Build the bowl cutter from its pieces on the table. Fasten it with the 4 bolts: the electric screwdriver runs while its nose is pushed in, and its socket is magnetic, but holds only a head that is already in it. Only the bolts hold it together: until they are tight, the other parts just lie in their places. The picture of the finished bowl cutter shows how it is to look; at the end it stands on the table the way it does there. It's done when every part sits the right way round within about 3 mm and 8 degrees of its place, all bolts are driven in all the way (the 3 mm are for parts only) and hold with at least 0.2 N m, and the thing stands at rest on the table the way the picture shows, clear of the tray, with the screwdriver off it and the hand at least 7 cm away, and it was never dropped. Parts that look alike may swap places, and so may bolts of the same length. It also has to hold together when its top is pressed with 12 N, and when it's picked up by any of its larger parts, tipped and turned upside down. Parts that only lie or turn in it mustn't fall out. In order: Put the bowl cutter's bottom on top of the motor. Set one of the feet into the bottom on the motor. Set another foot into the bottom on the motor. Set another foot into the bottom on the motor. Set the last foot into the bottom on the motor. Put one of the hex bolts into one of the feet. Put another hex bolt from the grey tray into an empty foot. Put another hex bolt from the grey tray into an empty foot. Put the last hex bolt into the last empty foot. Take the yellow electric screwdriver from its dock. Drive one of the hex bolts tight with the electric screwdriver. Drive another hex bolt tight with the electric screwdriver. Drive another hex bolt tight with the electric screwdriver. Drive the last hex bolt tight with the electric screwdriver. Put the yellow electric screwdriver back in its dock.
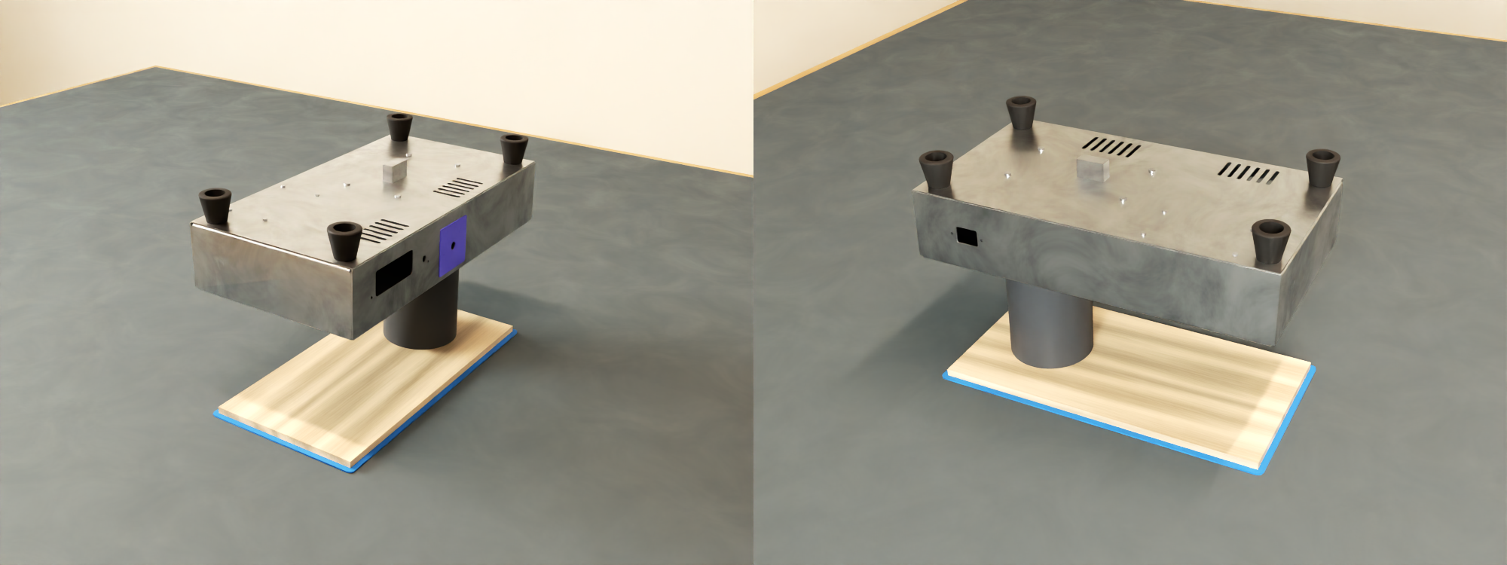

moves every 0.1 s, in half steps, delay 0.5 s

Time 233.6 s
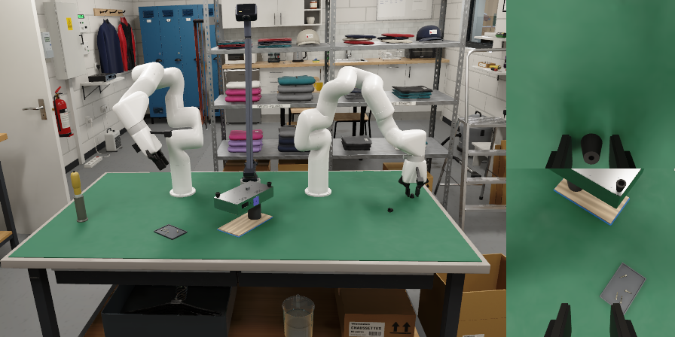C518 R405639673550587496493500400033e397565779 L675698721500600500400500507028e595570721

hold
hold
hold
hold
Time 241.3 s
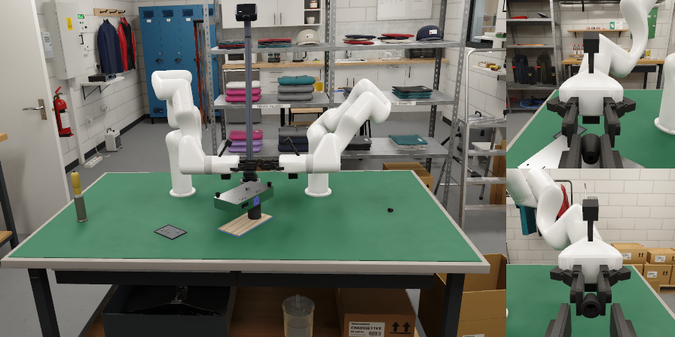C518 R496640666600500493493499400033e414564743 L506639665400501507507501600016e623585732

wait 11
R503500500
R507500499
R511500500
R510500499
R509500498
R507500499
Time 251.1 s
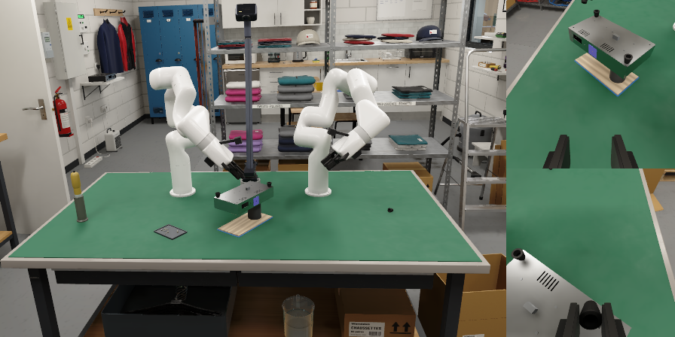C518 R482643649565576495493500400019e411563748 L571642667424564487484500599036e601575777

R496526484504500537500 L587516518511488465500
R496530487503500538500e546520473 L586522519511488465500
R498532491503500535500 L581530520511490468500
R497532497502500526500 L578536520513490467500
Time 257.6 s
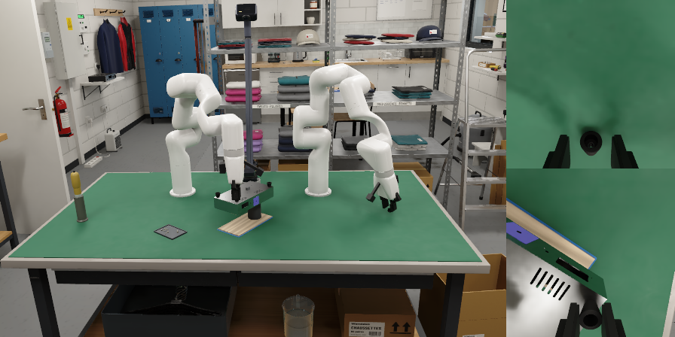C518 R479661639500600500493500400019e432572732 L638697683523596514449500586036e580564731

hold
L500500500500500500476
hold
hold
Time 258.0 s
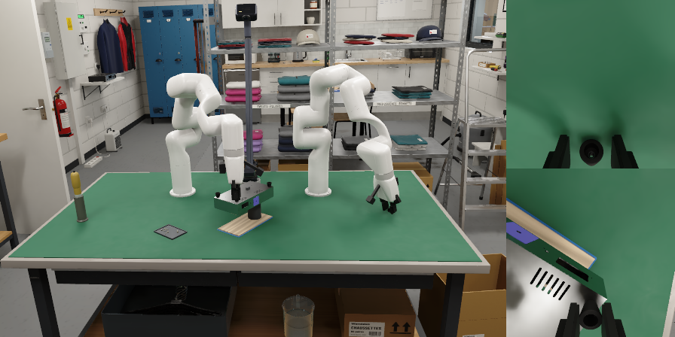C518 R479661639500600500493500400019e432572732 L638699683523596513449500586036e580565728

hold
hold
hold
L500500500500500500491
hold
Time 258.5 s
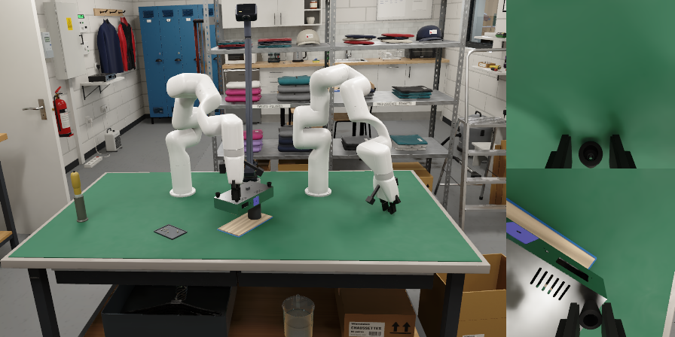C518 R479661639500600500493500400019e432572732 L638699683523596513449500586028e580565728

hold
hold
hold
hold
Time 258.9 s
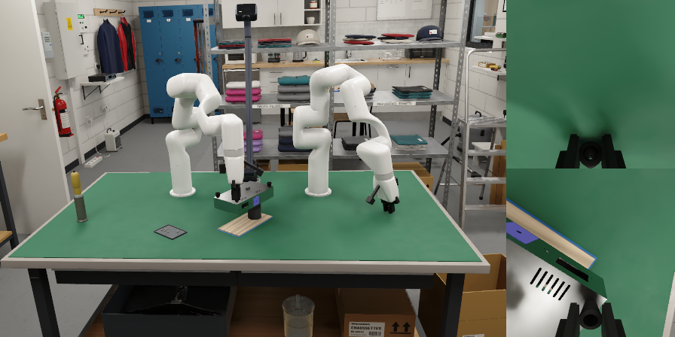C518 R479661639500600500493500400019e432572732 L638699683523596513449500586019e580565728

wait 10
R500502500
hold
R500502500
R500502500
hold
R500502500
hold
R500502500
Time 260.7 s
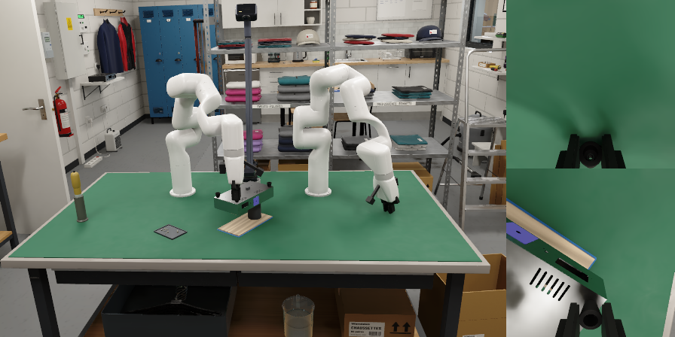C518 R479661639500600500493500400019e432572731 L638699683523596513449500586019e580565728

hold
R500502500
hold
R500502500
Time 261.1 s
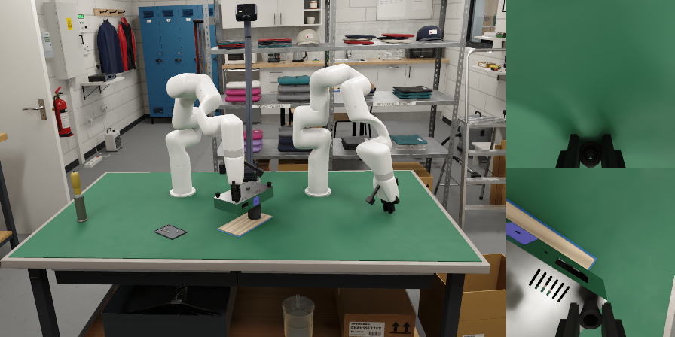C518 R479661639500600500493500400019e432572731 L638699683523596513449500586019e580565728

R499502499
hold
R500502500
R500502500
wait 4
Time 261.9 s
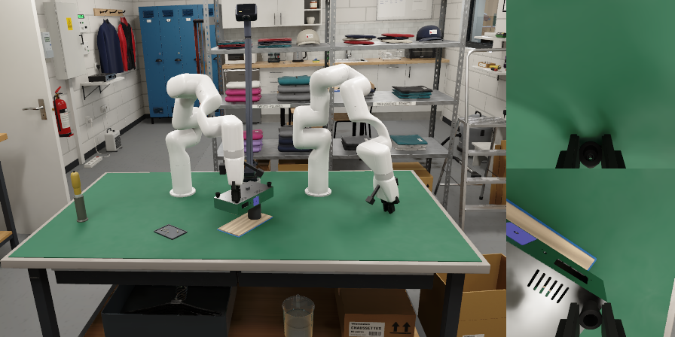C518 R479662639500600500493500400019e432572731 L638699683523596513449500586019e580565728

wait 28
R500502500500500500514
hold
hold
hold
hold
hold
R500494500 L500494500
R500482500 L501482499
R496468501 L499464499499500501500
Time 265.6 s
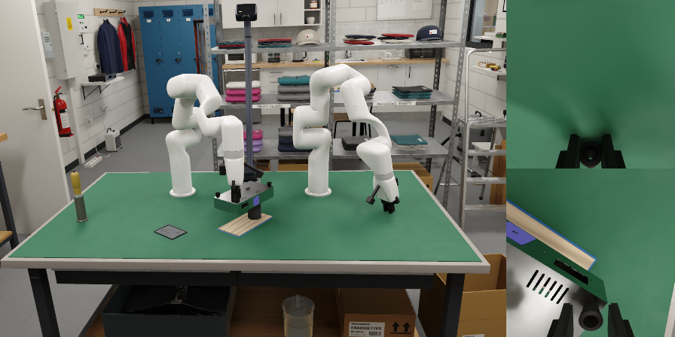C518 R479662639500600500493500400033e432572731 L638699683523596513449500586019e580565728

R483454502 L492438500498504504500
R462450506500500500481 L480418502498510507500
R433456510 L465414503495516513500
R409474516 L449420504494522517500
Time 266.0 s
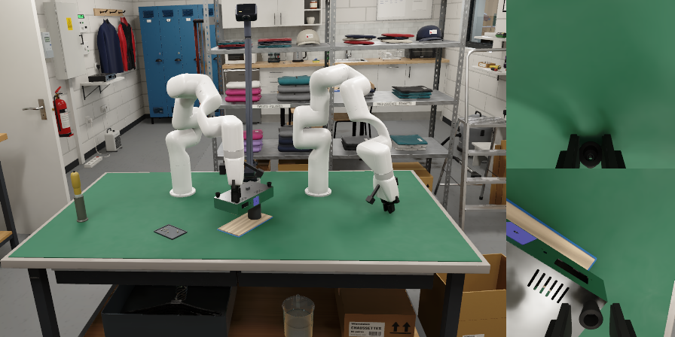C518 R479661639500600500493500400033e432572731 L638698683523596513449500586019e580564729

R397484519 L440430503494528520500
R397492519 L433442502495530524500
R399504520501500501500 L426452503496530525500
R393510520 L421454503495530524500
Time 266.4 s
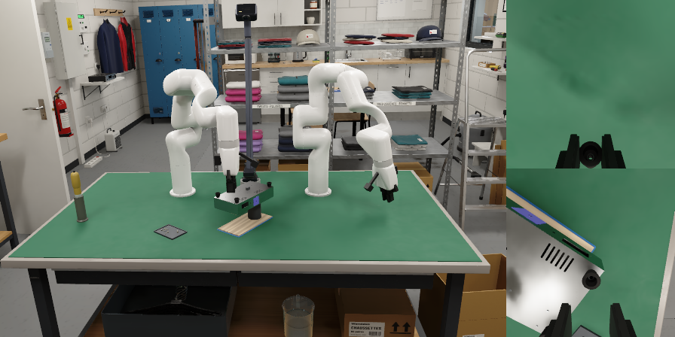C518 R473652640501600499493499400033e428569734 L635684683520598510454501589019e580562746

R395514519 L418460505498530524500
R397520519 L418464505499530525500
R396530520 L415468505500530524500
R403540519 L412470505500530524500
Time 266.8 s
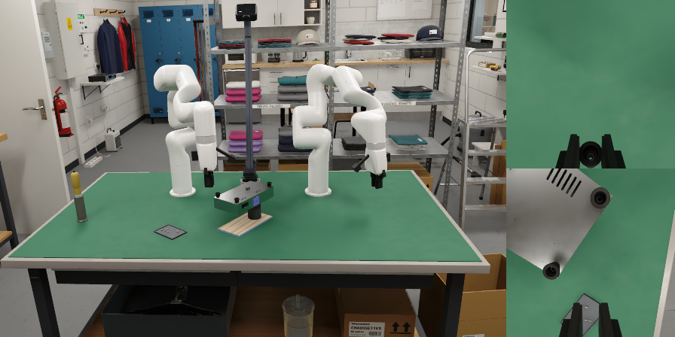C518 R451649644501600500493500400014e417565742 L621669683506600501472501596019e581567772

R413554515 L412474505503530524500
R426566511 L413476507505530526500
R449574509 L411478506505532526500
R476566506 L409478508505532526500
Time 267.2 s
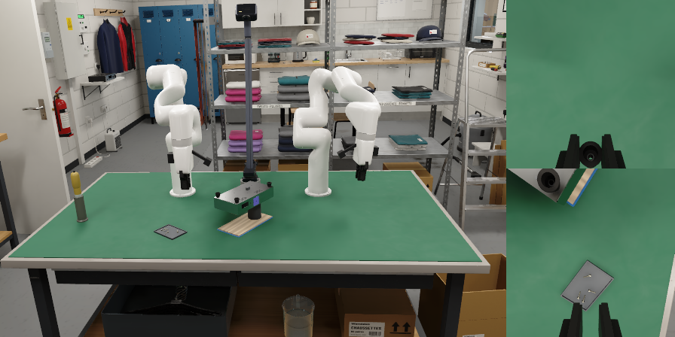C518 R428653648500600500493500400014e408563748 L604661684489599499494501600019e584574785

R489554502 L408480509506530524500
R496532498 L412482508508528523500
L413486509510530523500
L413488509512530522500
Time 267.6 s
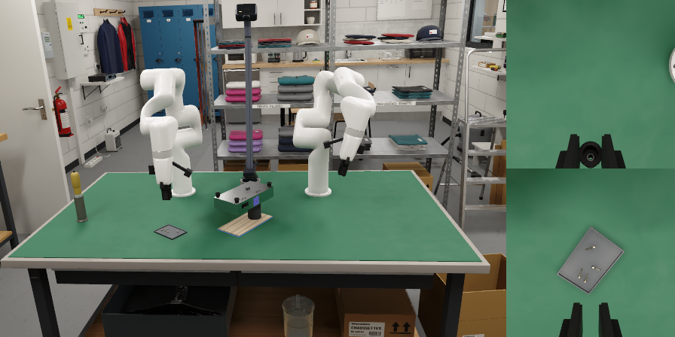C518 R410665651500600501492501400014e405563749 L585655685473596504517500599019e591578788

R501498499 L410488509512530522500
L410490509513530520500
L412492508515530522500
L413494509516530520500
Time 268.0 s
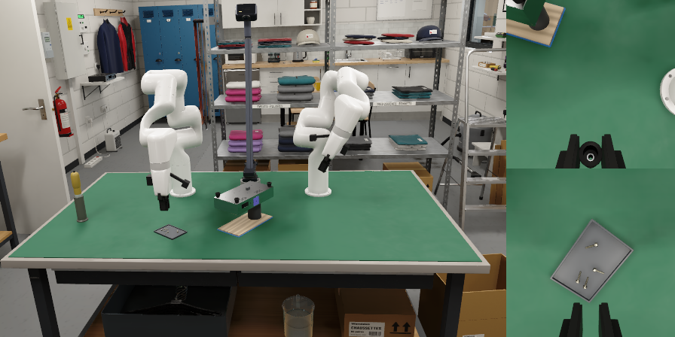C518 R408675651500600500492500400014e408563745 L566651687460590516539500592019e598577783

L416496507515528519500
L412498508516530518500
L413500509518528516500
L413500509519528515500
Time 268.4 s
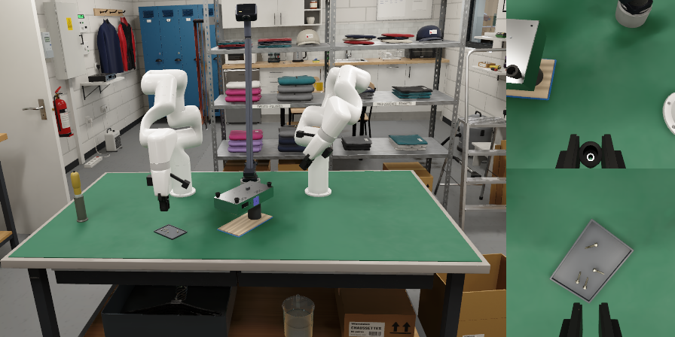C518 R408675651500600500493500400014e408563744 L546649689453581535559500581019e601572770

L412504508519528515500
L412510508519528512500
L412516508521528511500
L416522509518524511500
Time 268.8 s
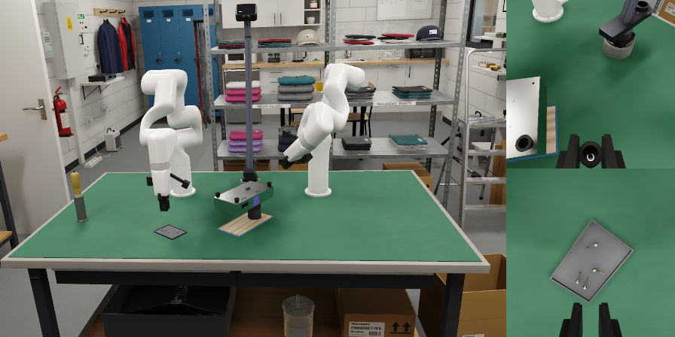C518 R408675651500600500493500400014e408563745 L528648691453569555576500565019e594566751

L423534508515518508500
L443542503510510505500
L469540502504504502500e447526481
L487530498
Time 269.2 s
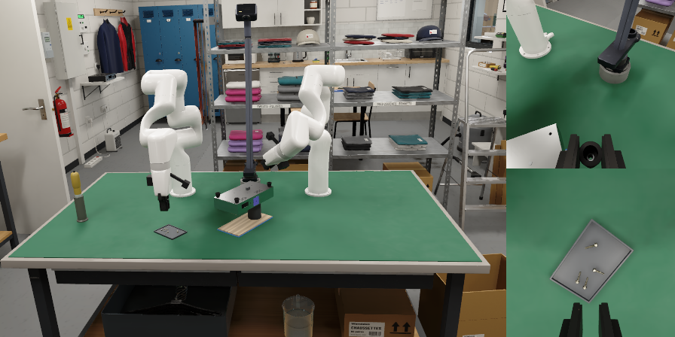C518 R408675651500600500493500400014e408563745 L509649692461556573588500547019e570563735

L496522498500500500500
L500518500
L500512500
L499506499
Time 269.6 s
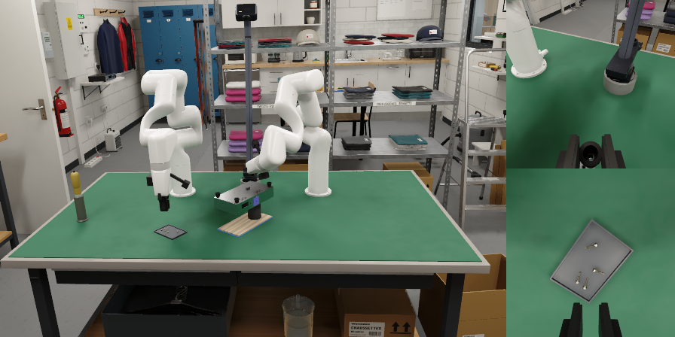C518 R408675651500600500493500400014e408563745 L494656693468548582593500536019e546569725

hold
hold
hold
hold
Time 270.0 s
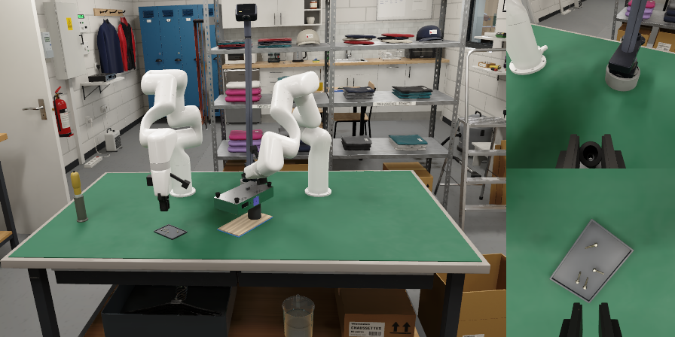C518 R408675651500600500493500400014e408563745 L493661693468547582593500536019e541572724

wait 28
L501502501
hold
L500502500
hold
L500502500
L500502500
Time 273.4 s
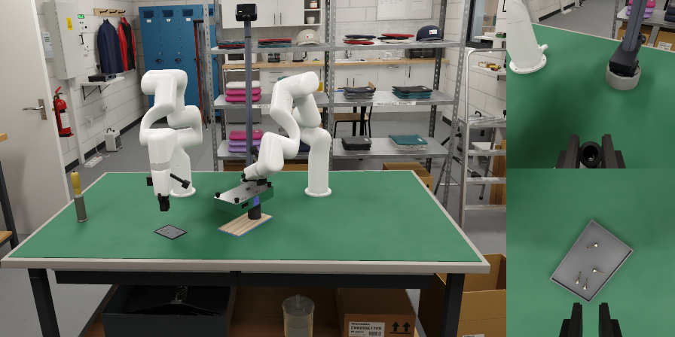C518 R408675651500600500493500400014e408563744 L493661693468548582593500536019e541572724

hold
L500502500
hold
L500502500
L500502500
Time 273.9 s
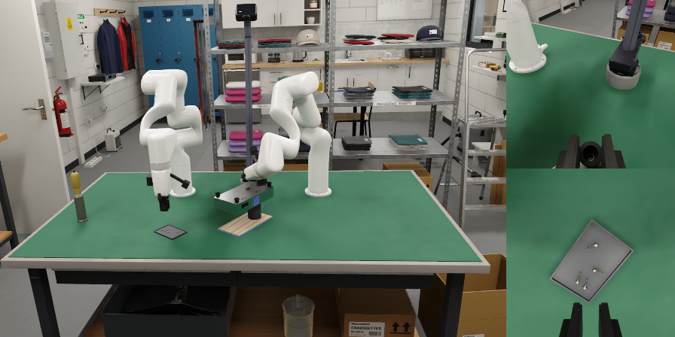C518 R408675651500600500493500400014e408563744 L493662693468548582593500536019e541572724

L501502501
hold
L500500500
hold
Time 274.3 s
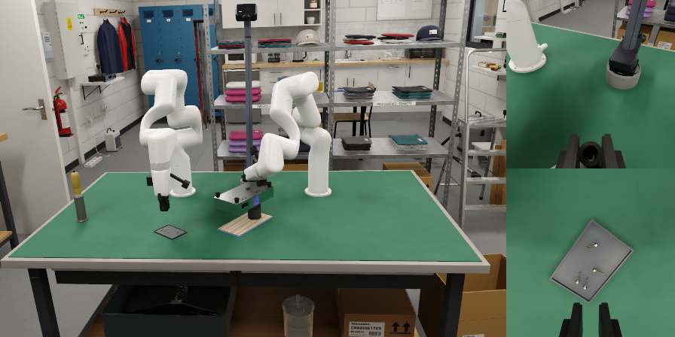C518 R408675651500600500493500400014e408563744 L493662693468548582593500536019e541572723

hold
hold
hold
hold
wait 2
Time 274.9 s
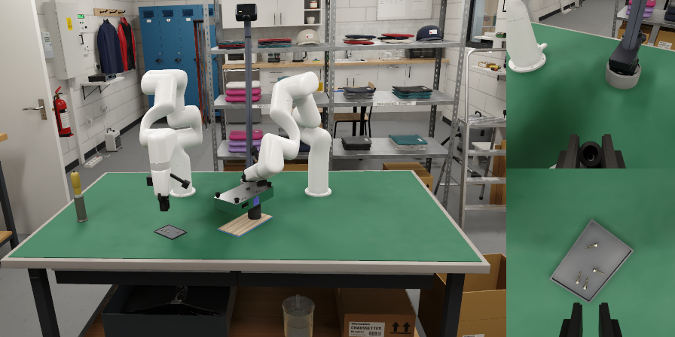C518 R408675651500600500493500400014e408563744 L493663693468548582593500536019e541573723

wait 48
R500502500
R501510504500502500500
R502522511501508499495
R504542516500516494500
R504560516498526491500
R504570513498530491500
R503562506496528493500
R500550506497520494500
R498538504499512496500
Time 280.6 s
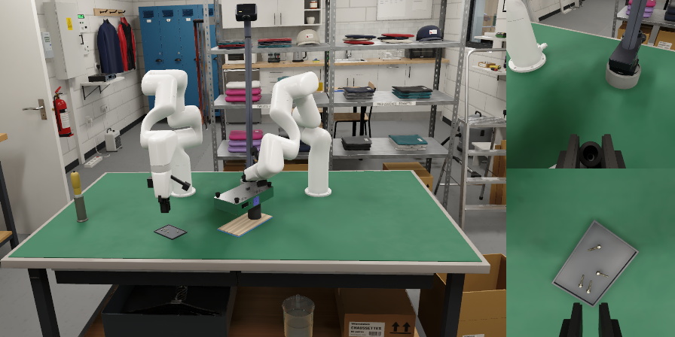C518 R408677652500600501490501400014e408563744 L493663693468548582593500536019e541573723

R501524499497506497500
R499516501
hold
R500502500
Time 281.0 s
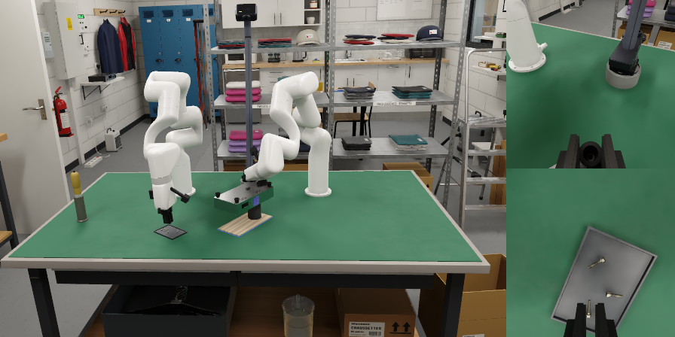C518 R409692655507600498468501405008e412565738 L493663693468548582593500536019e541573723

hold
hold
hold
hold
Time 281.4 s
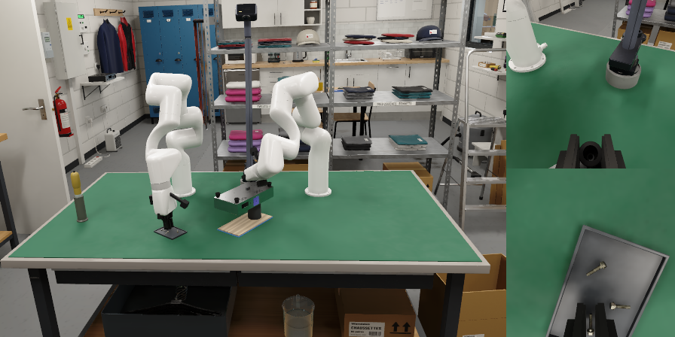C518 R408697655508600497465500406008e414567733 L493663693468548582593500536019e541573723

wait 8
R500502500
R500504500
R500508500
R500508500
R500506500
R499504499500502500500
R500506500
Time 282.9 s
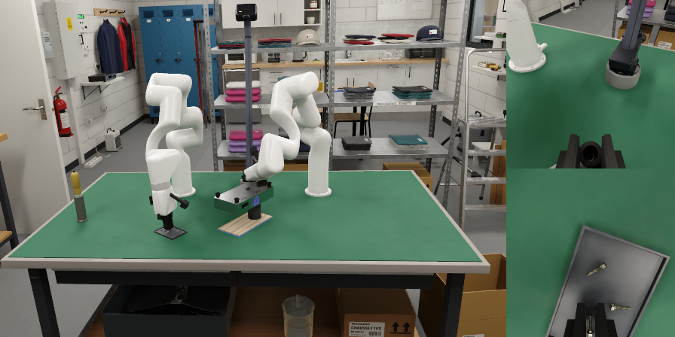C518 R409697655508600497465500406008e414567733 L493663693468548582593500536019e541573723

hold
R500506503
R500506503500500500492
hold
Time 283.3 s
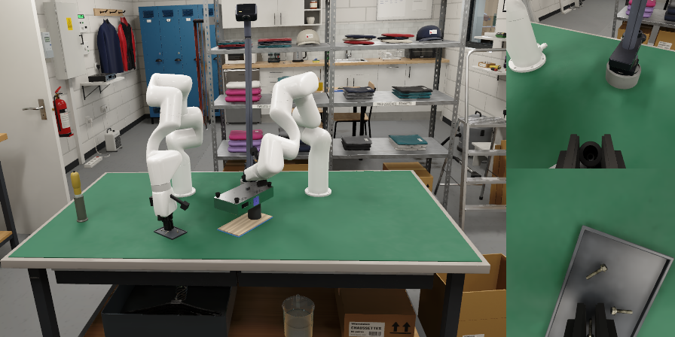C518 R409698655508600497465500406007e415567732 L493663693468548582593500536019e541573723

hold
hold
hold
hold
hold
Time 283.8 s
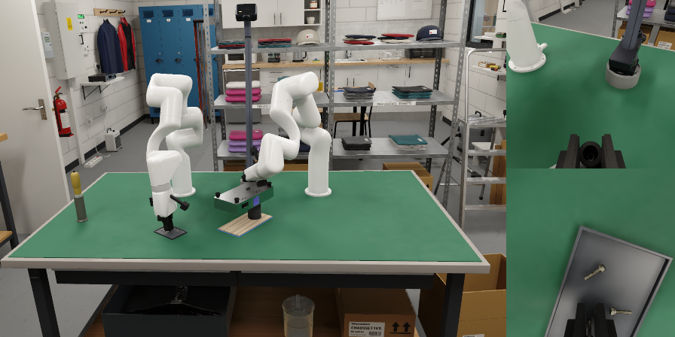C518 R409699655508600496464499407007e415568732 L493663693468548582593500536019e541573723

hold
hold
hold
hold
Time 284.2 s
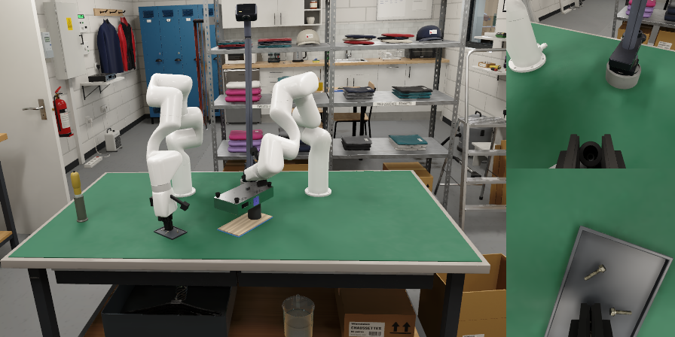C518 R409699655508600496464499407001e415568732 L493663693468548582593500536019e541573723

hold
R500500500500500500500
hold
hold
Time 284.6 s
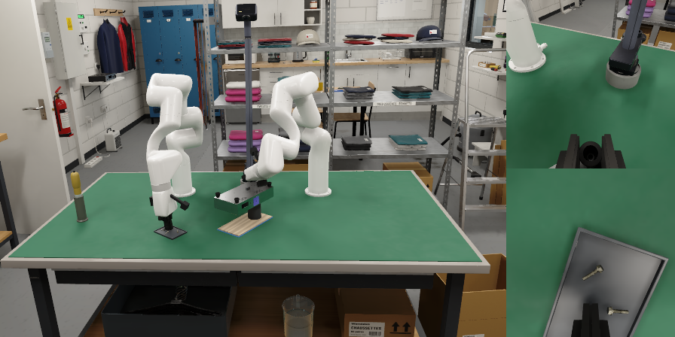C518 R409698654508600496464499407000e415567732 L493663693468548582593500536019e541573723

hold
hold
hold
hold
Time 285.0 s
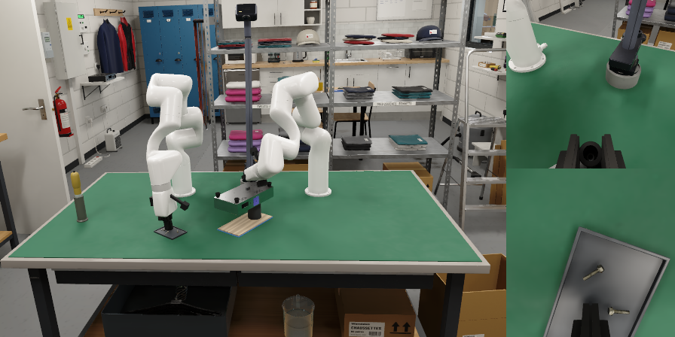C518 R409698654508600496464499407000e415567732 L493663693468548582593500536019e541573723

hold
hold
hold
hold
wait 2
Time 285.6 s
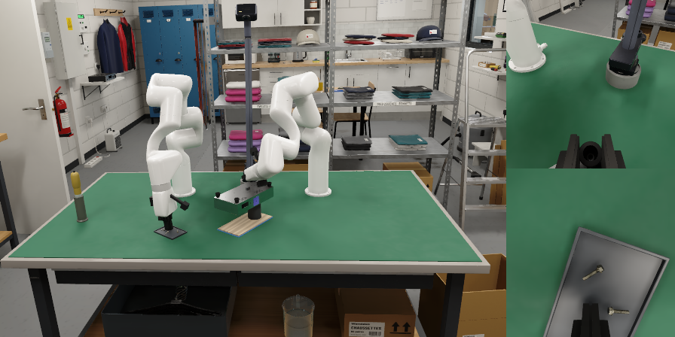C518 R409698654508600496464499407000e415567732 L493663693468548582593500536019e541573723

hold
hold
hold
hold
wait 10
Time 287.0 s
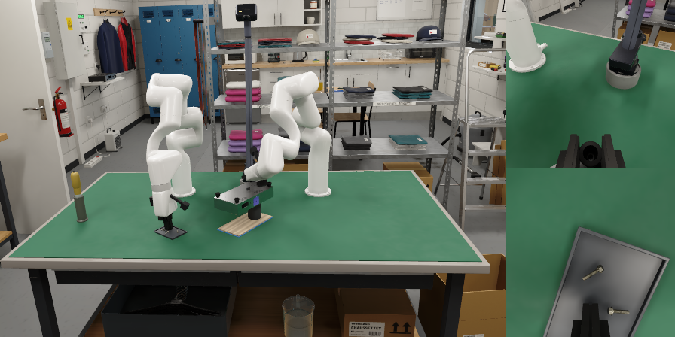C518 R409698654508600496464499407000e415567732 L493663693468548582593500536019e541573723

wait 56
R500494500
R500482500
R499462499
R499444501500500500514
R491436502
R484438504
R481454506
R481474506
